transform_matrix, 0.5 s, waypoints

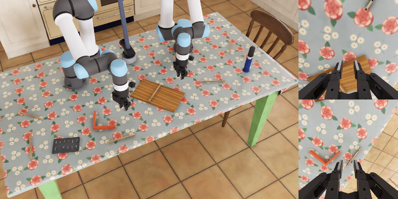R 579 -258 961, 0 0 -100, 90 44 0, 28. L 412 193 868, 0 -1 -100, 97 23 0, 28. Camera 1603 -565 2151, -62 28 -73, 42 91 -1
right matrix: -0.438 0.899 -0.004 0.579 0.899 0.438 0.003 -0.258 0.004 -0.002 -1.000 0.961; gripper: 0.028
left matrix: -0.226 0.974 0.000 0.412 0.974 0.226 -0.013 0.193 -0.013 -0.003 -1.000 0.868; gripper: 0.028

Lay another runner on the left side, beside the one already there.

right matrix: 0.103 0.995 0.009 0.637 0.995 -0.103 0.004 -0.313 0.004 0.009 -1.000 0.836; gripper: 0.027
left matrix: 0.316 0.949 0.002 0.455 0.949 -0.316 -0.001 0.375 0.000 0.002 -1.000 0.867
